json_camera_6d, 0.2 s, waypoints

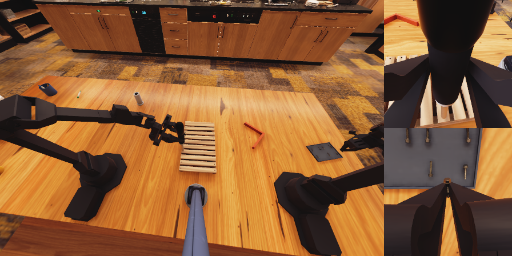R 774 113 653, -1 59 81, 98 -17 13, 2. L -45 41 570, 91 40 15, -25 78 -57, 29. Camera 659, 0 -59 -81
{"right": {"position": [0.774, 0.113, 0.653], "rotation": [-0.214, -0.790, 0.574, 0.977, -0.169, 0.131], "gripper": 0.002}, "left": {"position": [-0.045, 0.041, 0.570], "rotation": [0.342, -0.480, -0.808, -0.252, 0.781, -0.571], "gripper": 0.029}}

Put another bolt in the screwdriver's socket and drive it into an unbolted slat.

{"right": {"position": [0.775, 0.098, 0.634], "rotation": [-0.214, -0.792, 0.572, 0.977, -0.173, 0.125], "gripper": 0.000}, "left": {"position": [-0.044, 0.041, 0.570], "rotation": [0.342, -0.480, -0.808, -0.253, 0.781, -0.571], "gripper": 0.024}}
